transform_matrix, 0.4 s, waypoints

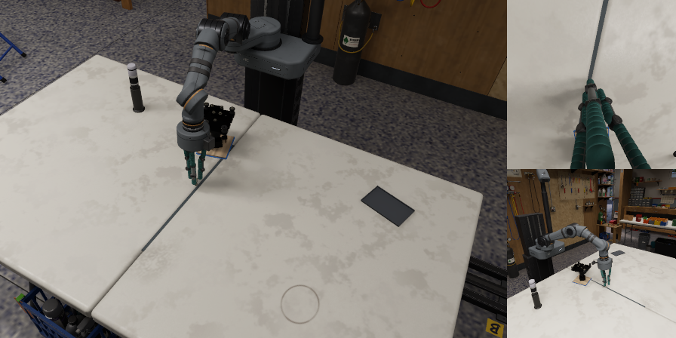R 710 69 44, 11 3 -99, 79 -61 7, 21. Base. Camera 1547 648 1098, -65 -29 -71, -44 90 4
matrix: 0.603 0.791 0.107 0.710 0.793 -0.609 0.032 0.069 0.090 0.065 -0.994 0.044; gripper: 0.021
base: 0.000 0.000 0.000

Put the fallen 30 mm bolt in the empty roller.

matrix: 0.590 0.801 0.098 0.713 0.802 -0.595 0.038 0.073 0.089 0.056 -0.994 0.015
